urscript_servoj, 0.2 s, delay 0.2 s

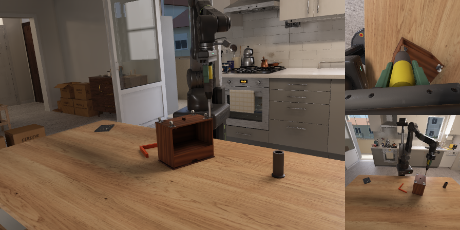R joints -37 19 89 0 73 126, 432 199 356, 0 0 -100, 100 2 0, 38. Torso joints 495. Base. Camera 1608 633 503, -86 -45 -23, -45 89 -7
servoj([-0.6423, 0.3267, 1.5605, -0.0054, 1.2685, 2.1932])
rq_move(168)
set_torso([0.495])
set_base([0.000, 0.000, 0.0000])

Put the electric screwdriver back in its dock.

servoj([-0.6416, 0.3108, 1.5314, -0.0052, 1.3136, 2.1924])
rq_move(191)
